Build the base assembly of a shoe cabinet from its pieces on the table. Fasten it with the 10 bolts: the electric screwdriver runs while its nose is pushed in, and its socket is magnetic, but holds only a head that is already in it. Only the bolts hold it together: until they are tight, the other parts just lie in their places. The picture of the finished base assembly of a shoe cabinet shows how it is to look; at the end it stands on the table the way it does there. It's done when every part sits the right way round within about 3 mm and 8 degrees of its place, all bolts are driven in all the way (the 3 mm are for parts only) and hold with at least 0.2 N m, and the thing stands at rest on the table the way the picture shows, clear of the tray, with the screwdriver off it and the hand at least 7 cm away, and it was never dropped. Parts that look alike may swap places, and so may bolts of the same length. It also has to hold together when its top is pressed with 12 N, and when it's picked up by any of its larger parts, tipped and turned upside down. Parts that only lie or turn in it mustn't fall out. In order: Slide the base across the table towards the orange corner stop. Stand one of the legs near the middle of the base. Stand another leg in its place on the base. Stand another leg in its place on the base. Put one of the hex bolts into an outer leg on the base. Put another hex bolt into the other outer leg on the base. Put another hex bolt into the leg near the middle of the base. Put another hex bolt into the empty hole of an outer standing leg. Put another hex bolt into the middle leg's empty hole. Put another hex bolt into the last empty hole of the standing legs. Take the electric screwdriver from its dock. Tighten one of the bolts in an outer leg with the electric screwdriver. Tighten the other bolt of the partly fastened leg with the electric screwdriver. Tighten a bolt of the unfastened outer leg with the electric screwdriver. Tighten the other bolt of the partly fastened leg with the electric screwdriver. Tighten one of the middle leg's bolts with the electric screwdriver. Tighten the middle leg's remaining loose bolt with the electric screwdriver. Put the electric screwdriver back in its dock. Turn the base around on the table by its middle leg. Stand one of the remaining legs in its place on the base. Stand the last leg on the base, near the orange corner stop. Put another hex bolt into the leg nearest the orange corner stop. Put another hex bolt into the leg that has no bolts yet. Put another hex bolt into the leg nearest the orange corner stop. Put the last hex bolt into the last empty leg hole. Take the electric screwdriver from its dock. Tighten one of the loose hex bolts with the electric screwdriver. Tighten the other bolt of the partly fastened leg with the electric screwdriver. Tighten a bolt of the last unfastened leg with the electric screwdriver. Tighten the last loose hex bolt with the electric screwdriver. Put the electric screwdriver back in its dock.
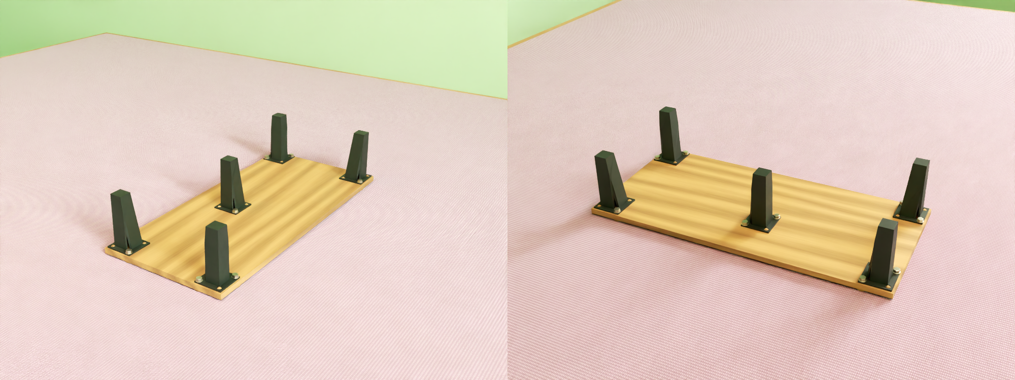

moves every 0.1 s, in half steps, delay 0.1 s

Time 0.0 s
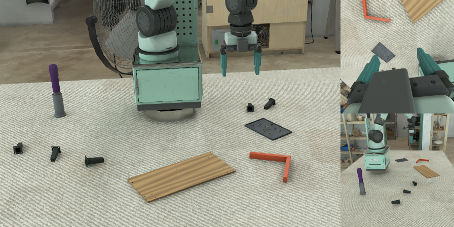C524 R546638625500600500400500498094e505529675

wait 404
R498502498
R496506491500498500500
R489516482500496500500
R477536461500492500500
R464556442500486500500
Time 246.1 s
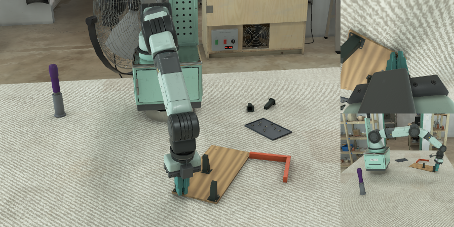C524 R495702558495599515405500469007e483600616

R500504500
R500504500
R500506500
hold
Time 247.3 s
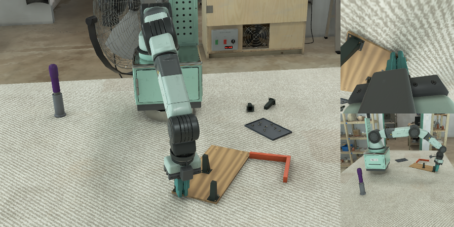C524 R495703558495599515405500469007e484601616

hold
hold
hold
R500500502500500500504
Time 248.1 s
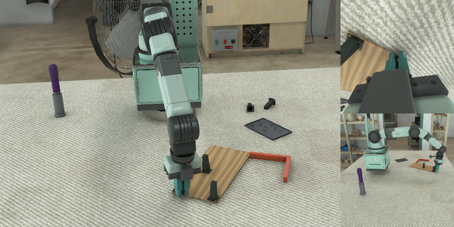C524 R495703558495599515405500469011e484601616

hold
hold
hold
hold
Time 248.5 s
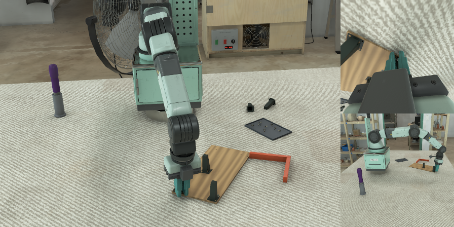C524 R495703558495599515405500469011e484601616

hold
hold
hold
hold
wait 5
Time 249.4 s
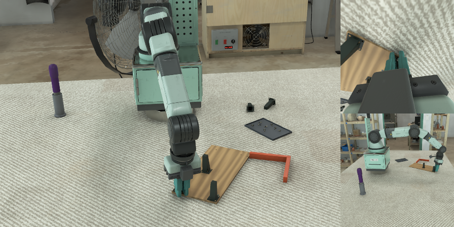C524 R495703558495599515405500469011e484601616

hold
hold
hold
hold
hold
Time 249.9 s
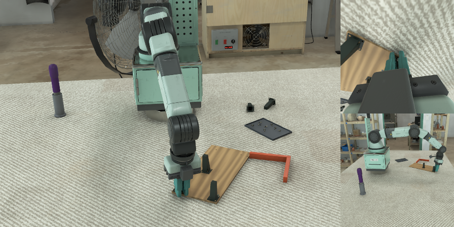C524 R495703558495599515405500469011e484601616

hold
hold
hold
hold
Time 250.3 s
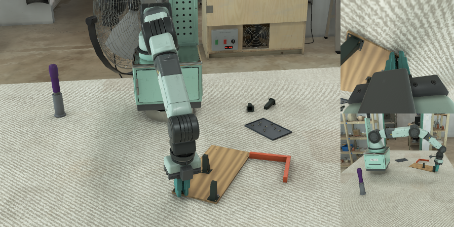C524 R495703558495599515405500469011e484601616

hold
hold
hold
hold
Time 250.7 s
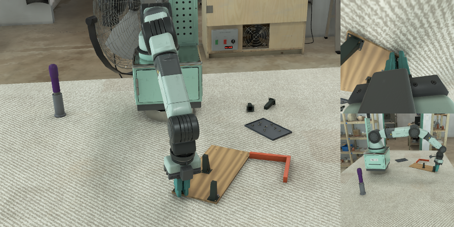C524 R495703558495599515405500469011e484601616

hold
hold
hold
hold
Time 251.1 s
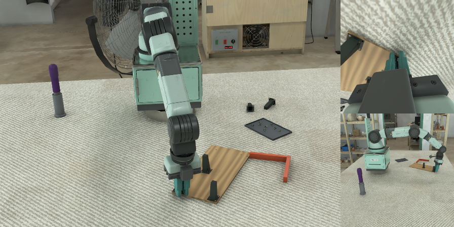C524 R495703558495599515405500469011e484601616

hold
hold
hold
hold
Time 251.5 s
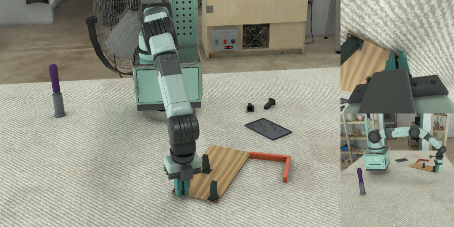C524 R495703558495599515405500469011e484601616

hold
hold
hold
hold
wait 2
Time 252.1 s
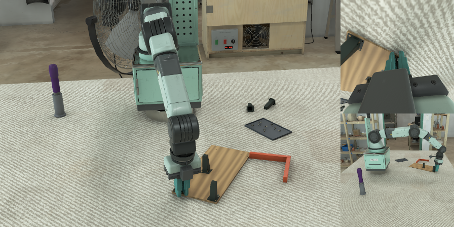C524 R495703558495599515405500469011e484601616

hold
hold
hold
hold
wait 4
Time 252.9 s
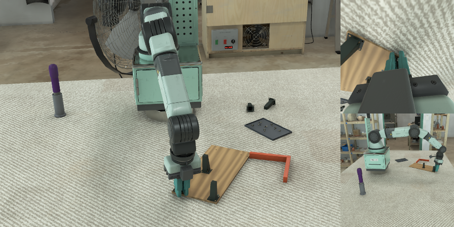C524 R495703558495599515405500469011e484601616

hold
hold
hold
hold
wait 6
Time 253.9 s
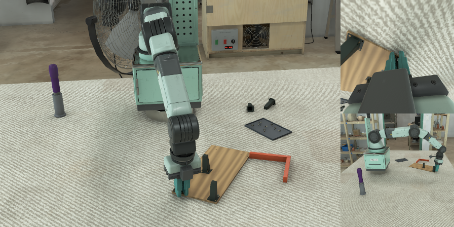C524 R495703558495599515405500469011e484601616

hold
hold
hold
hold
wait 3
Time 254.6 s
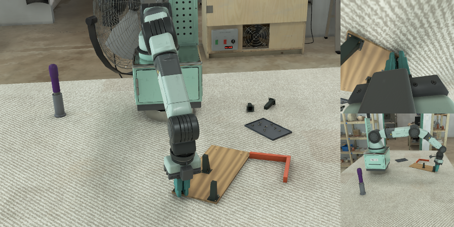C524 R495703558495599515405500469011e484601616

hold
hold
hold
hold
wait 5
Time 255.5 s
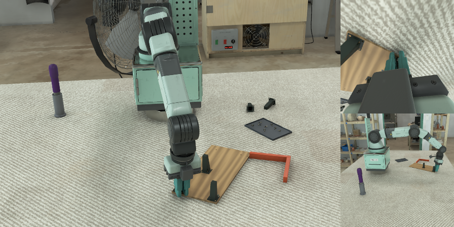C524 R495703558495599515405500469011e484601616

hold
hold
hold
hold
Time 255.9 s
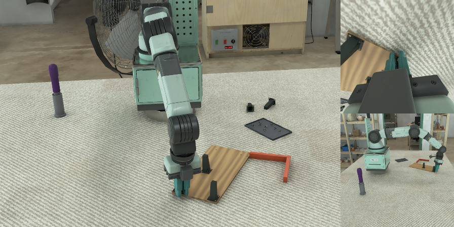C524 R495703558495599515405500469011e484601616

hold
hold
hold
hold
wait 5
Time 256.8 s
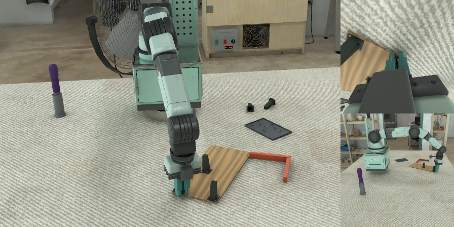C524 R495703558495599515405500469011e484601616

hold
hold
hold
hold
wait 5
